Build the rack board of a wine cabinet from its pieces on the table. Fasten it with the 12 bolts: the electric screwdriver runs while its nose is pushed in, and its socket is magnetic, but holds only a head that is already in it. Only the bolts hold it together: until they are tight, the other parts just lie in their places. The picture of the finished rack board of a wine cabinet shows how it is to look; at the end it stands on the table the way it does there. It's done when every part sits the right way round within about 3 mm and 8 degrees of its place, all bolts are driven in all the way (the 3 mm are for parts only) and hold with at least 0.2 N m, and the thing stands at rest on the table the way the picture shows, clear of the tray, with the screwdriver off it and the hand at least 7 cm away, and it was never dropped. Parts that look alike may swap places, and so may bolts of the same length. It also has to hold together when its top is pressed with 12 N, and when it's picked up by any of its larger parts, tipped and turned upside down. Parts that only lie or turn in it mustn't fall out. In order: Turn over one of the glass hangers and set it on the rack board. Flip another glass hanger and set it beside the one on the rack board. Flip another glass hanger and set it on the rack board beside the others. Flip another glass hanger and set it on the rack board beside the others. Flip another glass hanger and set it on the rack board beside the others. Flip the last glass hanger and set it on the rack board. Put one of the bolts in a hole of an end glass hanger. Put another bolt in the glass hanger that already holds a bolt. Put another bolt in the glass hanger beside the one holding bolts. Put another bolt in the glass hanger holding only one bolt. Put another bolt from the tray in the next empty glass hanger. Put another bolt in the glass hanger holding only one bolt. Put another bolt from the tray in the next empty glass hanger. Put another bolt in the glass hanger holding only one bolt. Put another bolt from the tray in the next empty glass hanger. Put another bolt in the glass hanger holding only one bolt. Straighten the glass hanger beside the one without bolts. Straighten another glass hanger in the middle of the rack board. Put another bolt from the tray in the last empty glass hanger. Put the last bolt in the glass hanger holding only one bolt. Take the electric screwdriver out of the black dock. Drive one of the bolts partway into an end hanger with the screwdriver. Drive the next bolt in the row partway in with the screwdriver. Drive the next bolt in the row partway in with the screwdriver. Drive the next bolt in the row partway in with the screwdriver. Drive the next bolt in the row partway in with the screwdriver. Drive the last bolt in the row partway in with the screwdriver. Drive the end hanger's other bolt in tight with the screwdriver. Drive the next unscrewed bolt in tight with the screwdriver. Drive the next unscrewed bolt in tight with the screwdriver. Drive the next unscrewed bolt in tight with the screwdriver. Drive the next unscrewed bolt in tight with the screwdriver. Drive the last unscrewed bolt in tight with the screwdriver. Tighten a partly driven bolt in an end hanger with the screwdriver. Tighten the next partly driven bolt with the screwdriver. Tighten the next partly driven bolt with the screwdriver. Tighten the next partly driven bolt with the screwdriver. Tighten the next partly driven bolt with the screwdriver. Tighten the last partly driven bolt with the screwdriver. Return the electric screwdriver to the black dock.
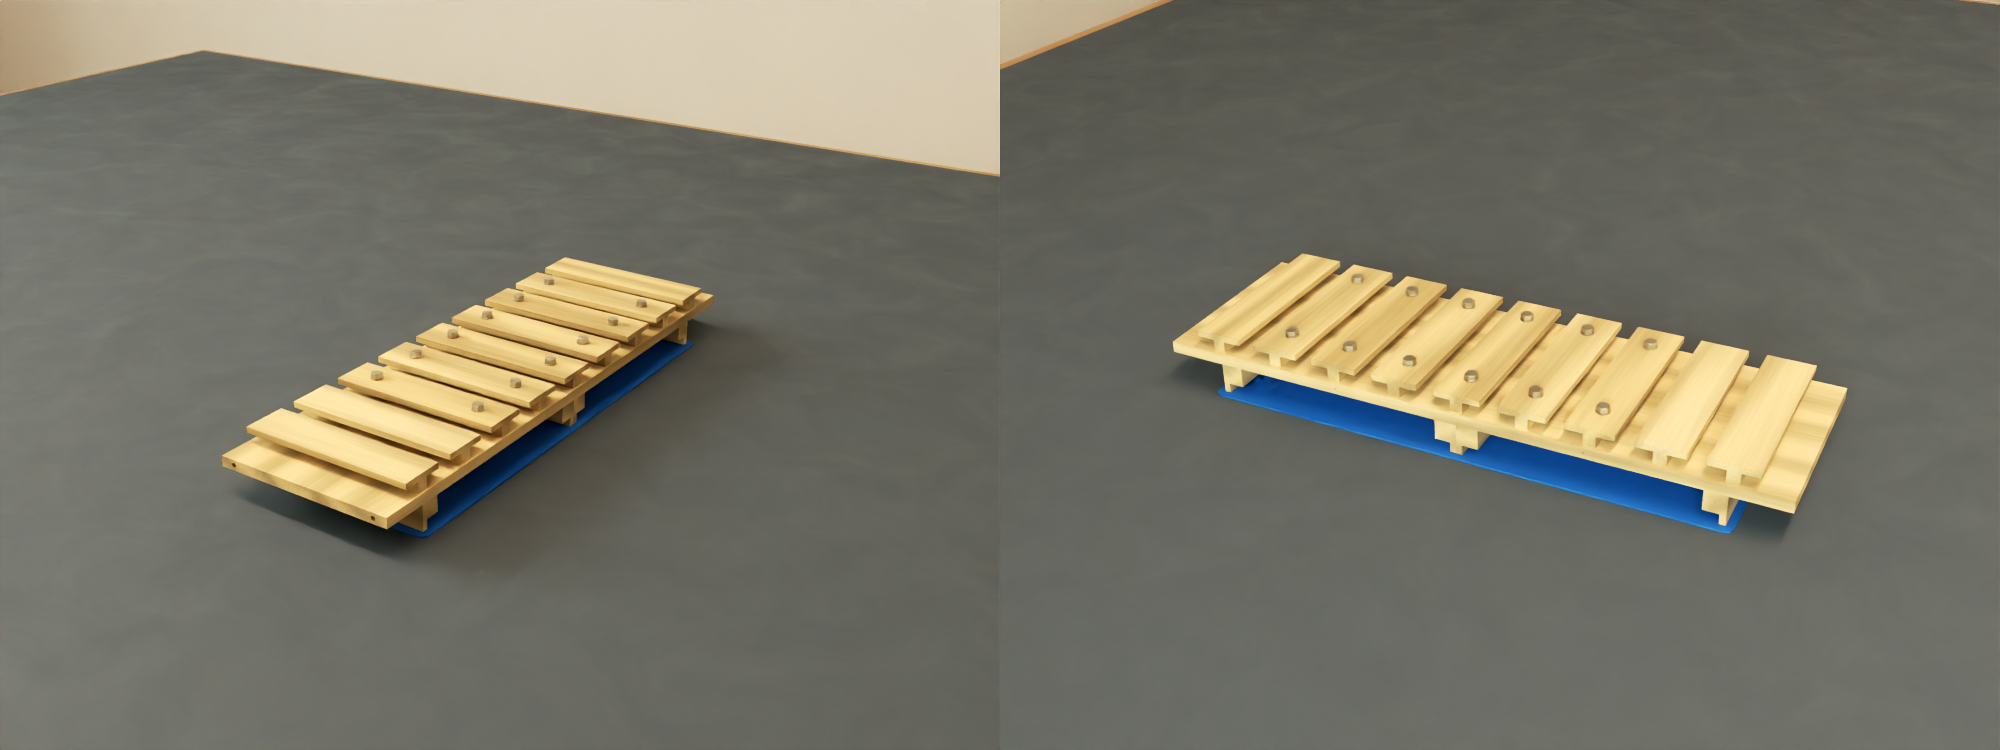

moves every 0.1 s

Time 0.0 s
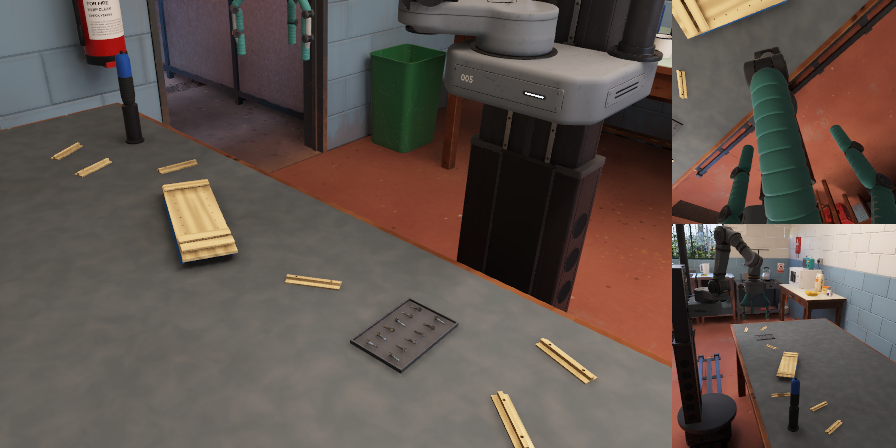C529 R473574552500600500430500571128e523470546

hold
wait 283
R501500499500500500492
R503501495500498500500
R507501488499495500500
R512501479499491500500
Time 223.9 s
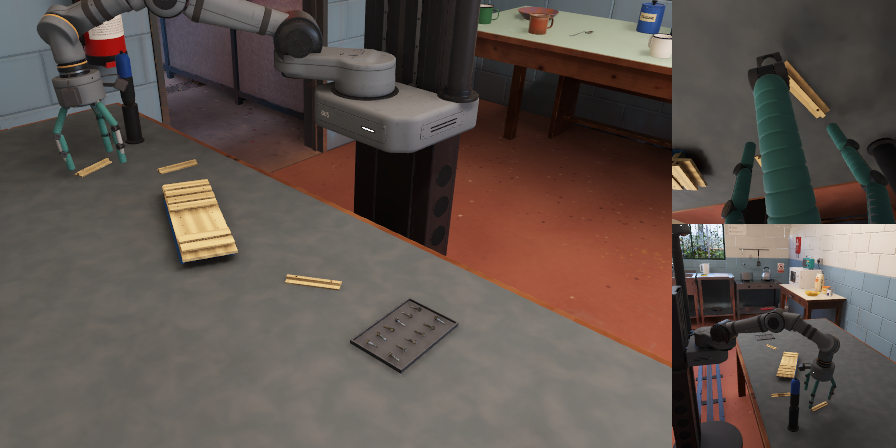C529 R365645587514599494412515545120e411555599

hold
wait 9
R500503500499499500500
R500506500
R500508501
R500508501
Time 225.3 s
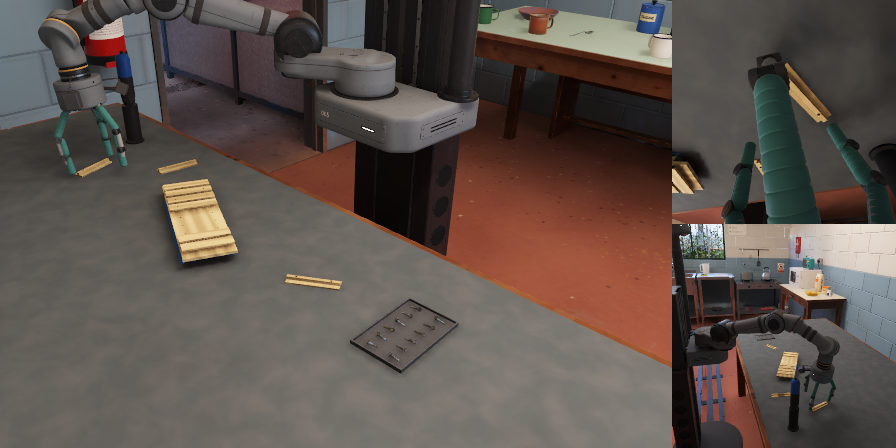C529 R365648587514599493411516544120e410556599

R500505500
hold
R500500500
R500500500500500500487
hold
hold
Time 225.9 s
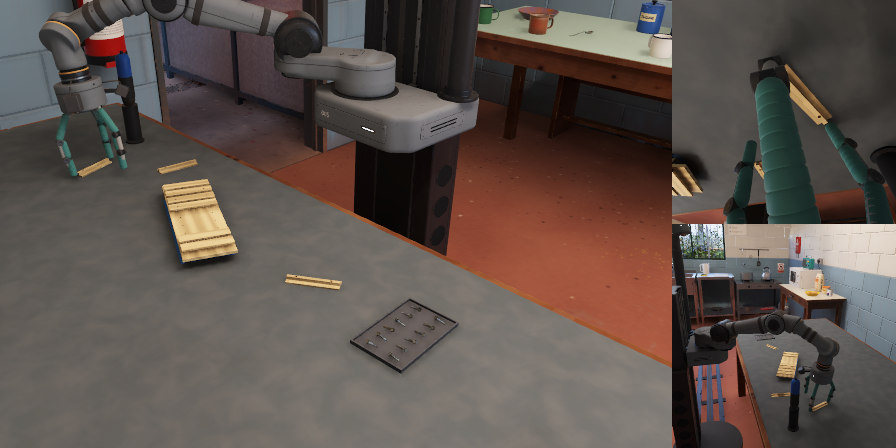C529 R365649587514599493411516544112e410557599

hold
hold
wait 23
R500499500
R500497500
R500493500
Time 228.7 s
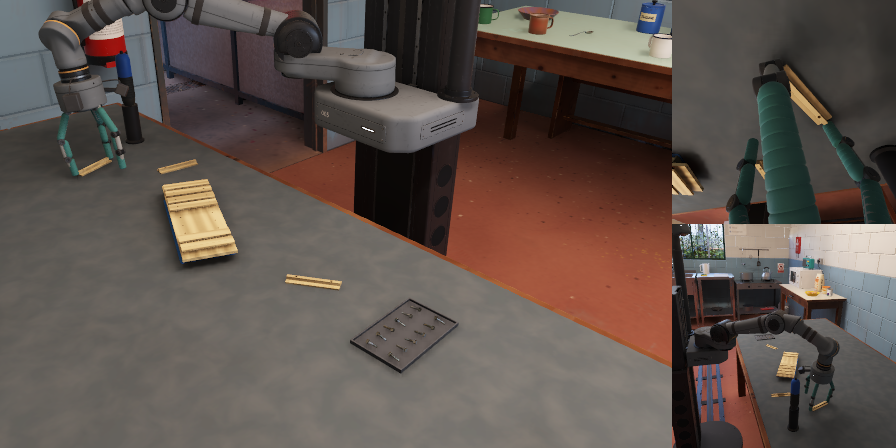C529 R365648587514599493411516544110e410557599

R501489500500501500500
R505486499500504500500
R513486496500510500500
R522486491500517500500
R533489487500525500500
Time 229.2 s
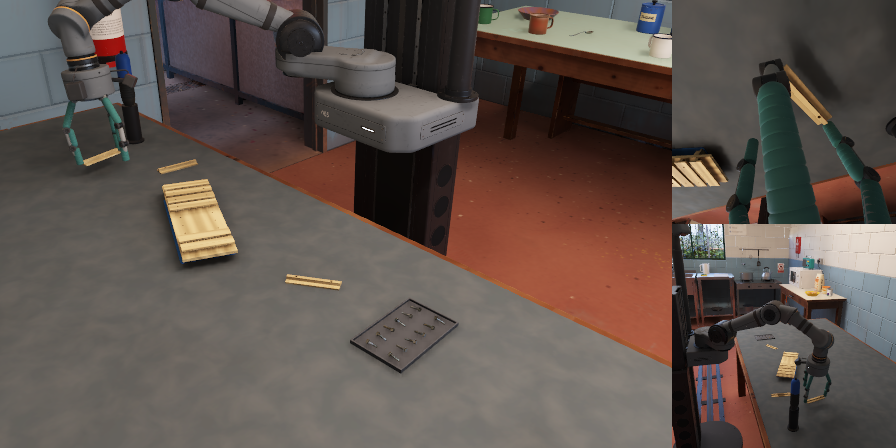C529 R372641584512599490421515560110e415547600

R541491484500530500500e533463506
R547492483499534499500
R550493483499536499500
R549494482500537499500
R547494482500536499500
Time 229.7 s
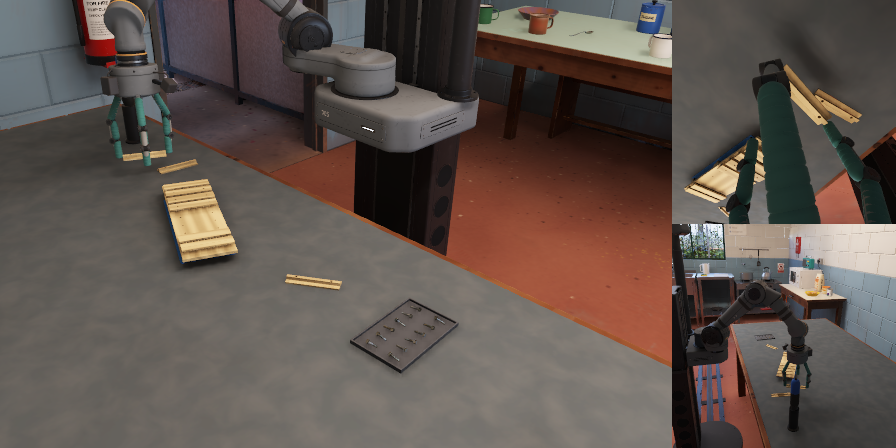C529 R397637575502599485473515595110e435527602

R542494485499532499500
R535495488499525498500
R524497491500517498500
R514499494500510499500
R506499497500505499500
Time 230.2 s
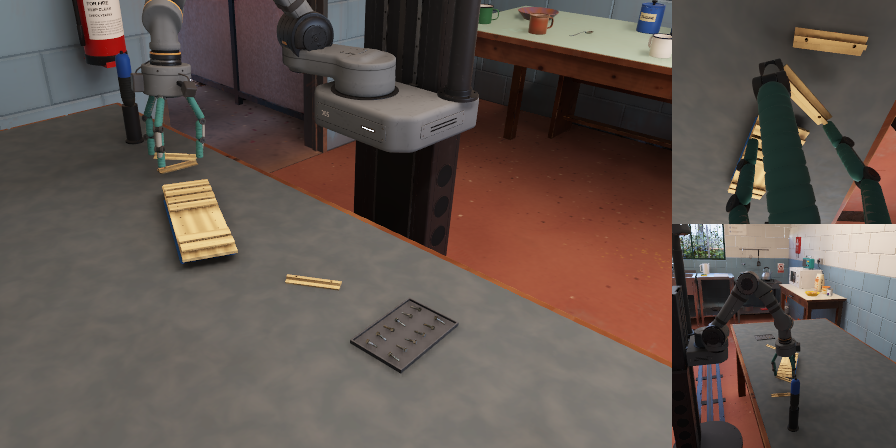C529 R410635570497599484509516598110e447519600

hold
hold
R500501500
hold
hold
B500504500
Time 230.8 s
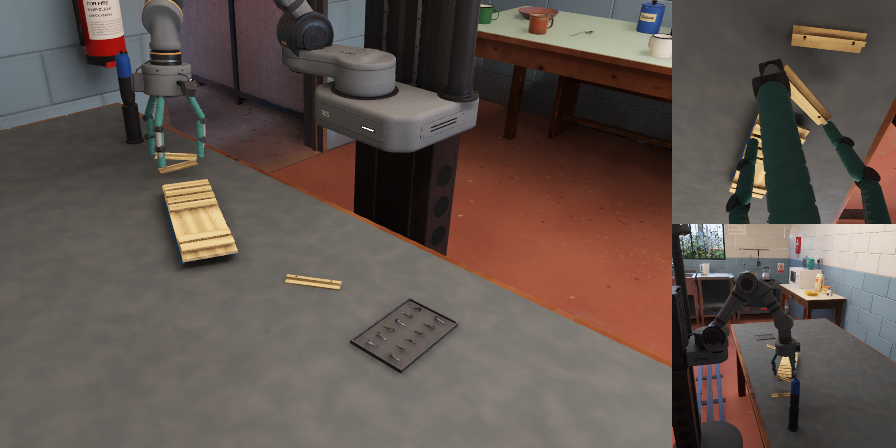C529 R411635570498599485509516598110e447518599

B500513500
B499525500
B499536499
B499545499
B499552499
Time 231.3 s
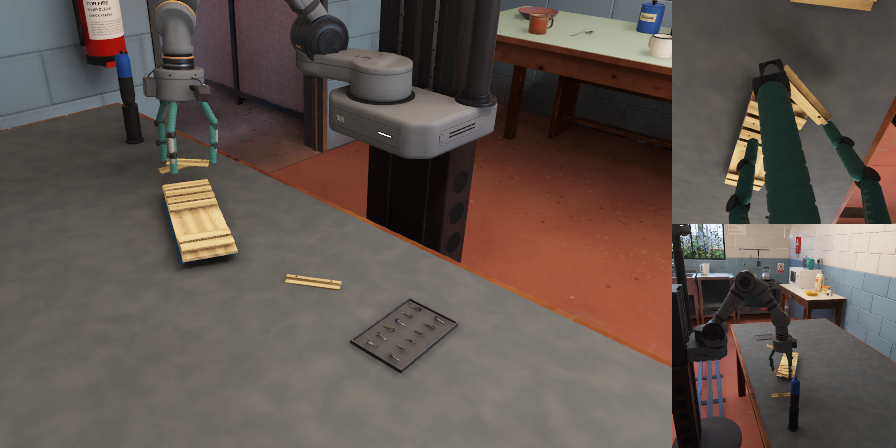C529 R421635560498599484509516598110e457518589

B499559499
B498564499
B498567499
B498567499
B498566499
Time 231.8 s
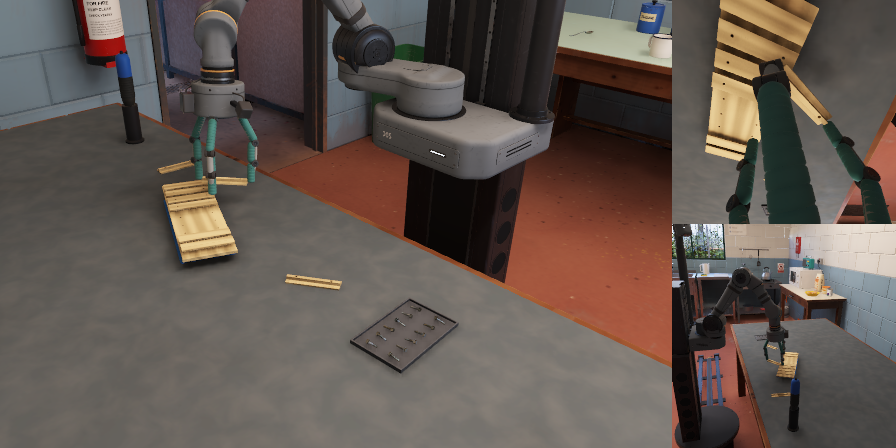C529 R445635536498599485510516598110e482518565

B498564499
B498559499
B499553499
B499545500
B498536500
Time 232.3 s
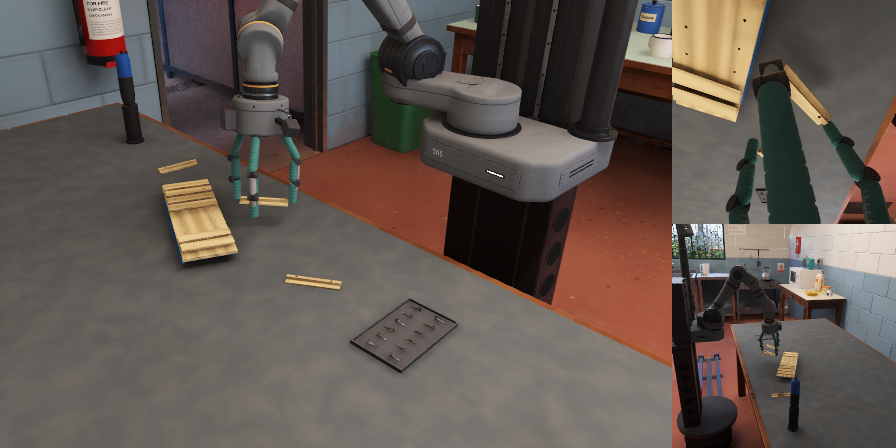C529 R466635514498599485510515598110e503518544

B499525500
B500514499
hold
hold
hold
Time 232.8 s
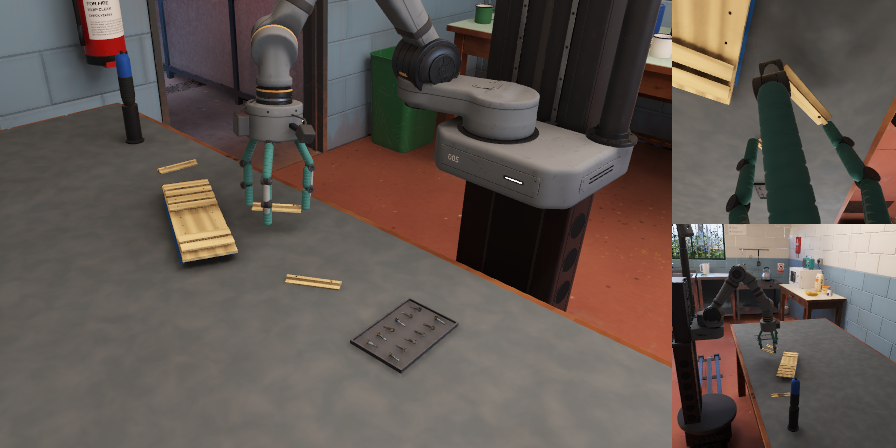C529 R471635510498599485510515598110e508518539

hold
hold
hold
hold
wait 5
R500502500
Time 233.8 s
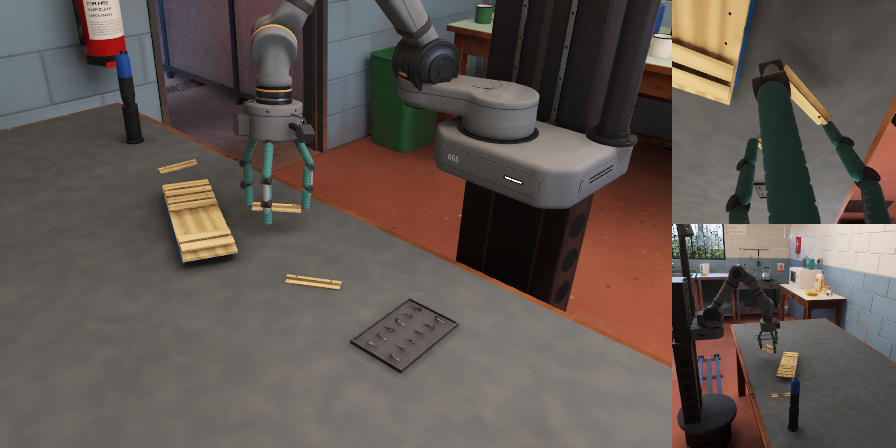C529 R471635510498599485510516598110e508518539

R499506500
R498513500
R498519500
R498522501500499500500
R498521501
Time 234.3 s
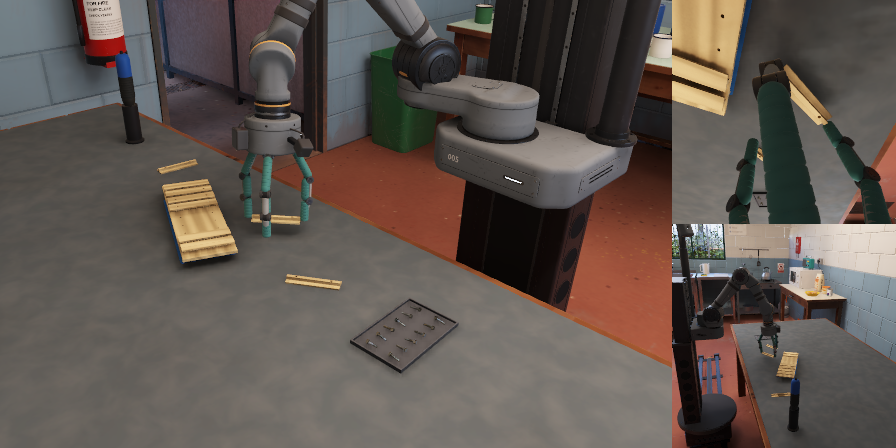C529 R470643510498599485510515598110e503523537

R498517500
R499511500500500500500
R500506500
R501503500
R501502500
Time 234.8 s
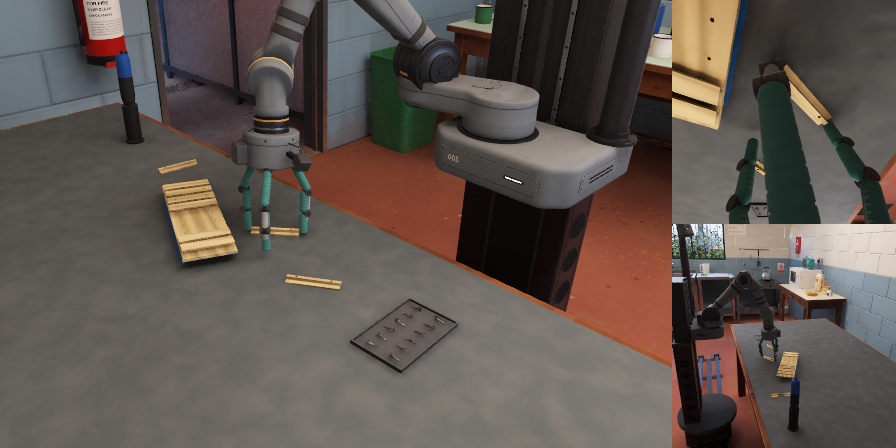C529 R470649510498599485509515598110e500526536

hold
hold
hold
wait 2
R500501500500500499510
hold
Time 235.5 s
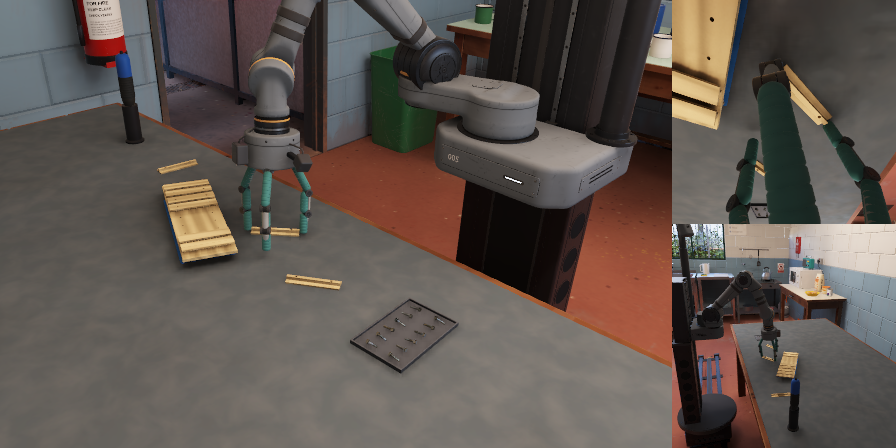C529 R470649510499599485509515598112e500526536

hold
hold
hold
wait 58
R500498499
R500495499
